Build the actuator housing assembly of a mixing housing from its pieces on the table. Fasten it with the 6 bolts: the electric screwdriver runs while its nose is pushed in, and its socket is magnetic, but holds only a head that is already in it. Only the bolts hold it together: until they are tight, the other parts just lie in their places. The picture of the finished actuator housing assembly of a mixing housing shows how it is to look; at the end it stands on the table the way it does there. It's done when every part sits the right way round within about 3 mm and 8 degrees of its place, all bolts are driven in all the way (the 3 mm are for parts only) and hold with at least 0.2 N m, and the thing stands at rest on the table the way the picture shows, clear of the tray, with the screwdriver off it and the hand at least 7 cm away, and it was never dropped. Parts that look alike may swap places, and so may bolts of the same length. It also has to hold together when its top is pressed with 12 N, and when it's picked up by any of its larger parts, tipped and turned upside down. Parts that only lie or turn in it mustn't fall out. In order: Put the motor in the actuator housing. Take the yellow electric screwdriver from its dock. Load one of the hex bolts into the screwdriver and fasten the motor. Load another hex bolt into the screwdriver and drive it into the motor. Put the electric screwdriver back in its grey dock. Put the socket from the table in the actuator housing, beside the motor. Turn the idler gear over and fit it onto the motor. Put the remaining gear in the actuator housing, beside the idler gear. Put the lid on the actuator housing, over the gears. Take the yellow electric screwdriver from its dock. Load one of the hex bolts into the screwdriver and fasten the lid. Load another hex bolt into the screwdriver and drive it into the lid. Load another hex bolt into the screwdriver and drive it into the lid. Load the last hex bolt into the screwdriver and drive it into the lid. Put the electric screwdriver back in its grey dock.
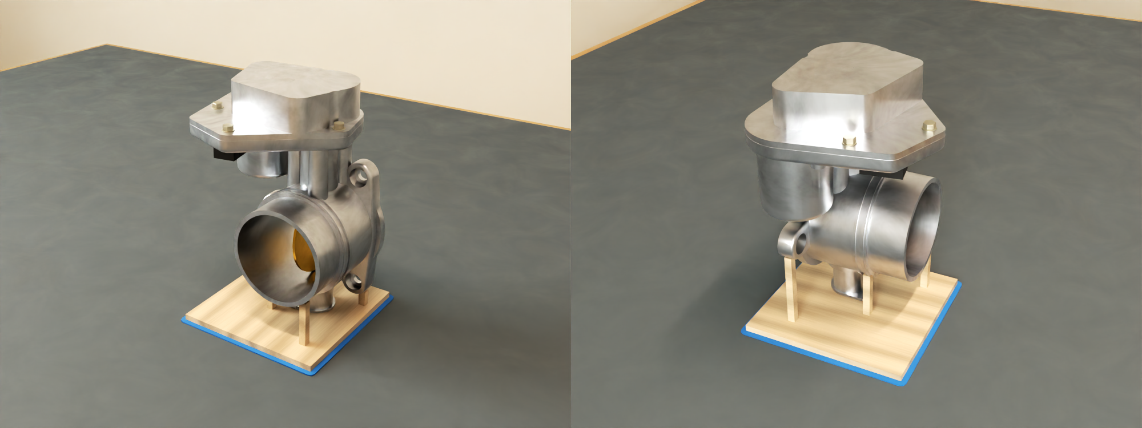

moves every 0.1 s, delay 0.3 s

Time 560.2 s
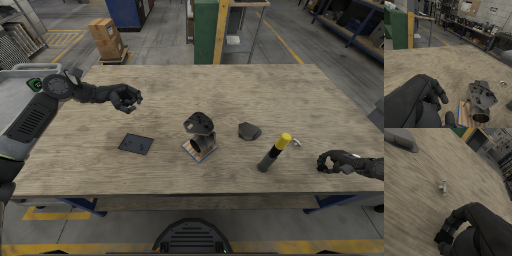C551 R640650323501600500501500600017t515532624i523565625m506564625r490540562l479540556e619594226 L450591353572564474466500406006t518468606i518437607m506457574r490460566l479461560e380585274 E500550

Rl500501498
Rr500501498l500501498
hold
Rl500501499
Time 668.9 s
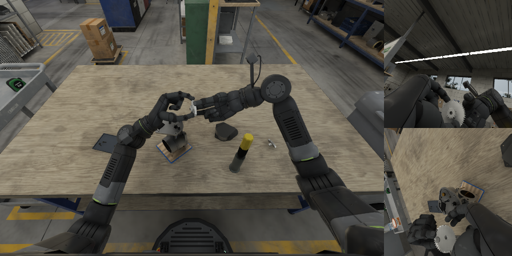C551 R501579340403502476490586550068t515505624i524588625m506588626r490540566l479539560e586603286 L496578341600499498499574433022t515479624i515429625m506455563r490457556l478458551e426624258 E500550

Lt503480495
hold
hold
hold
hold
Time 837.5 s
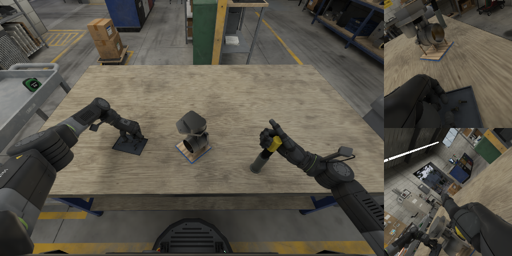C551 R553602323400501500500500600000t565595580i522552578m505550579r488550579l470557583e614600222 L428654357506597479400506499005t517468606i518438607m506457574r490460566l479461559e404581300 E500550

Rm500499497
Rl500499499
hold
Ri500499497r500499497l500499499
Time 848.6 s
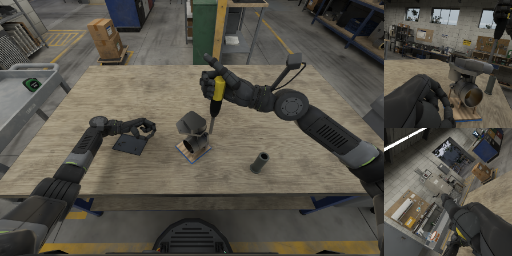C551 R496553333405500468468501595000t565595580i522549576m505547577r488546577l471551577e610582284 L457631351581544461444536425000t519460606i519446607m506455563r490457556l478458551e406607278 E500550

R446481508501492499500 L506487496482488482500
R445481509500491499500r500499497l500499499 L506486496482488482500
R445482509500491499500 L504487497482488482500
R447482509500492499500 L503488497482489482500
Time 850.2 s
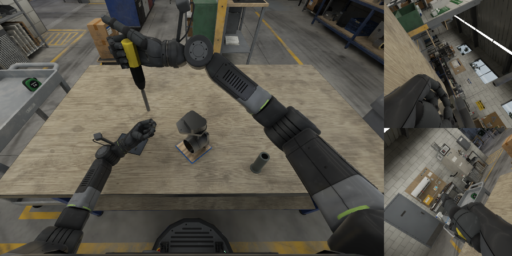C551 R447538341417501444444502583000t565595580i522549576m505547576r488545576l471550576e562573313 L462617350596473492492500400000t518459606i520446607m506455563r490457556l478458551e411620253 E500550

hold
R501498499501500499500
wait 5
Li500503498
hold
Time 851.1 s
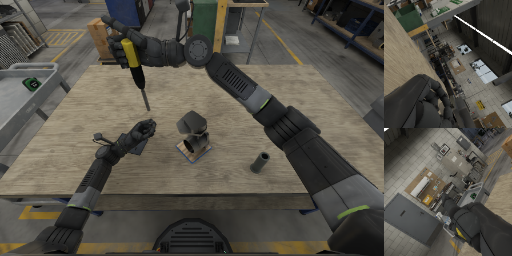C551 R447538341418502443444502582000t565595580i522549576m505547576r488545576l471550576e562573313 L462617350596473492492500400000t518459606i520446607m506455563r490457556l478458551e411620253 E500550

hold
Lt501495497
hold
hold
hold
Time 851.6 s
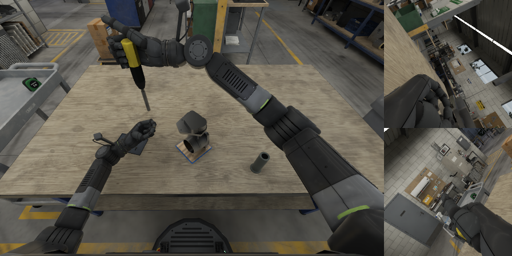C551 R447538341418502443444502583000t565595580i522549576m505547576r488545576l471550576e562573313 L462617350596473492492500400000t518459606i519446607m506455563r490457556l478458551e411620253 E500550

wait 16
L501496499501498500500i500503499
R500498499500503500500 L501490499501495500500t501494496
R500498500500505500500 L501483499501491500500
R500498500501506499500 L501476499501487500500
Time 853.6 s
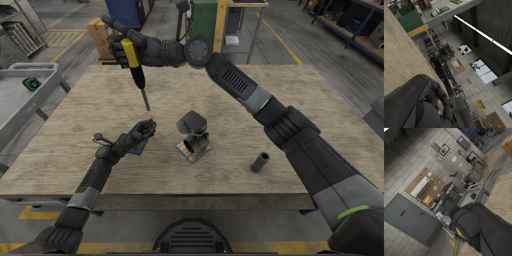C551 R447538341418502443444502583000t565595580i522549576m505547576r488545576l471550576e562573313 L462616350596473492492500400000t518459606i519446607m506455563r490457556l478458551e411620252 E500550

R501498499501504499500 L501472498501484500500
R501498499m500500496 L501470498502483500500e499502477
R501499499500501500500 L501472498502484500500
L500477499501487500500
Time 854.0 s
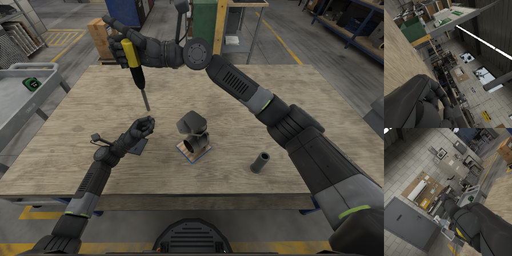C551 R446537342414502449449502586000t565595580i522549576m505547576r488545576l471550576e564571314 L462609350596473507508502400000t518459606i519446608m506455563r490457556l478458551e412622245 E500550

Rl500499499 L500484499500491500500
hold
hold
hold
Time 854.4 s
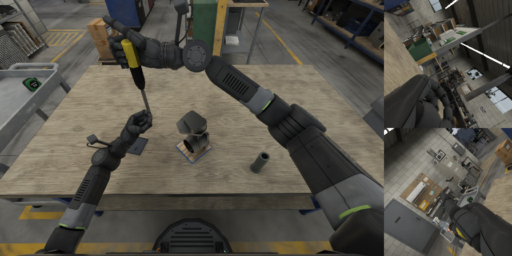C551 R446538342414501450450502586000t565595580i522549576m505546576r488545576l471550576e564571314 L461600351594474524525503403000t518459606i519446608m506455563r490457556l478458551e411622240 E500550

hold
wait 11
Lt502494496
hold
hold
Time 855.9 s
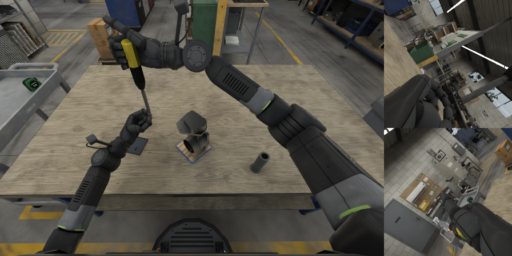C551 R446538342414501450450502586000t565595580i522549576m505546576r488545576l471549576e564571314 L461599351593473525526503404000t518459606i519446608m506455563r490457556l478458551e411622240 E500550

Lt501494496
hold
hold
hold
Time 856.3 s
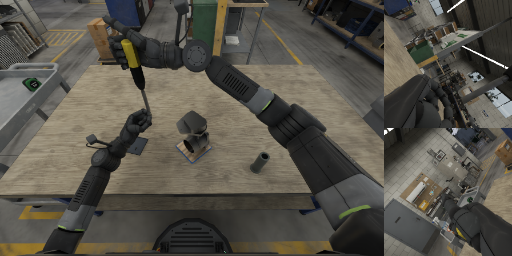C551 R446538342414501450450502586000t565595580i522549576m505546576r488545576l471549576e564571314 L461599351593473525526503404000t519459606i519446608m506455563r490457556l478458551e411622240 E500550

hold
hold
hold
hold
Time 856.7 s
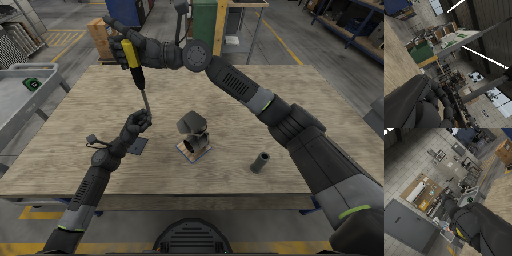C551 R446538342414501450450502586000t565595580i522549576m505546576r488545576l471549576e564571314 L461600351593473525526503404000t519459606i519446608m506455563r490457556l478458551e411622240 E500550

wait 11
L501496499
L501491498
L500488497500500501500
L500488498
L500491499
L501494499
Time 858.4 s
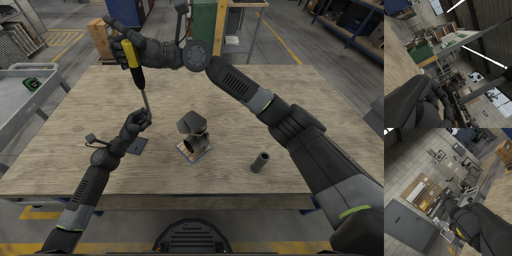C551 R446538342414501450450502586000t565595580i522549576m505546576r488545576l471549576e564571314 L461598351593473525526503404000t519459606i519446608m506455563r490457556l478458551e410621240 E500550

hold
hold
hold
hold
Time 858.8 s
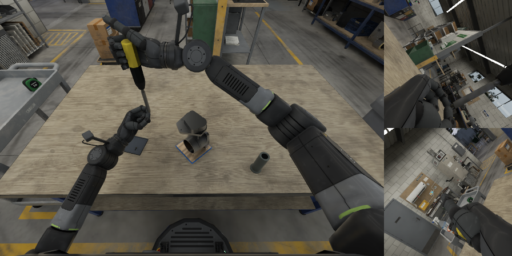C551 R446538342414501450450502586000t565595580i522549576m505546576r488545576l471549576e564571314 L461595351593474525526503404000t519459606i519446608m506455563r490457556l478458551e407620240 E500550

Lt500494496
L500497499
L500496499
hold
L502497498
hold
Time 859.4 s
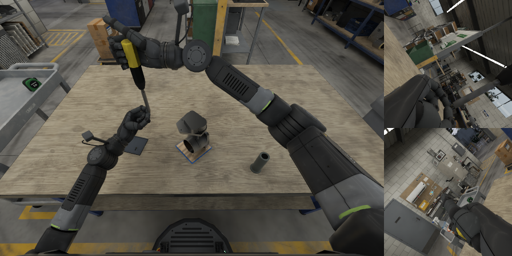C551 R446538342414501450450502586000t565595580i522549576m505546576r488545576l471549576e564571314 L461595351593474525526503404000t518459605i519446608m506455563r490457556l478458551e407620240 E500550

hold
hold
hold
hold
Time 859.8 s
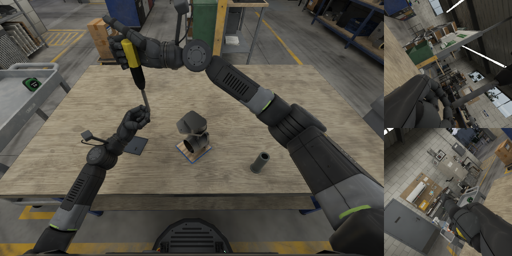C551 R446538342414501450450502586000t565595580i522549576m505546576r488545576l471549576e564571314 L461594350593474525526503404000t518459605i519446608m506455563r490457556l478458551e406619240 E500550

hold
L501498499
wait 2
L501498499
L501499499
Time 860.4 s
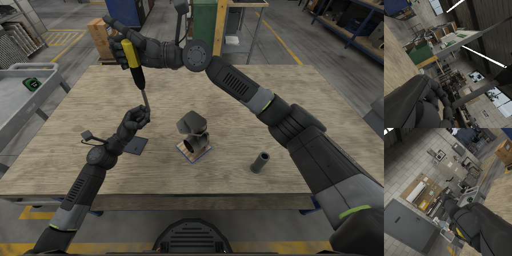C551 R446538342414501450450502586000t565595580i522549576m505546576r488545576l471549576e564571314 L461594350593474525526503404000t517459605i519445608m506455563r490457556l478458551e406619240 E500550

hold
L501500499
hold
Lt502495497i501504498
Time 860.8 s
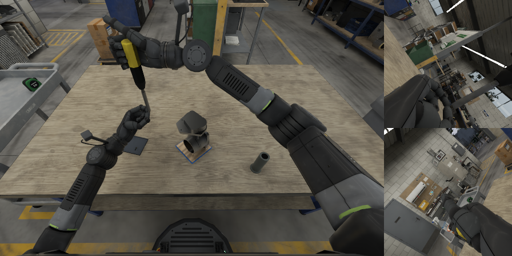C551 R446538342414501450450502586000t565595580i522549576m505546576r488545576l471549576e564571314 L461594350593474525526503404000t517459605i519445608m506455563r490457556l478458551e406619240 E500550

Rr500499497
hold
Rm500500496
hold
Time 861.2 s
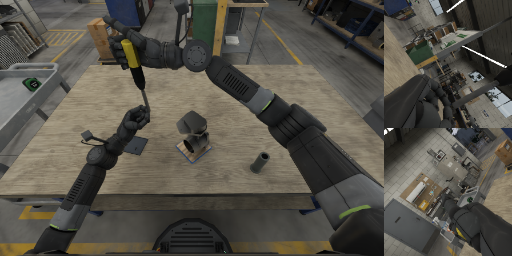C551 R446538342414501450450502586000t565595580i522549576m505546576r488545576l471549576e564571314 L461595350593474525526503404000t518459605i519445608m506455563r490457556l478458551e406620240 E500550

hold
hold
hold
hold
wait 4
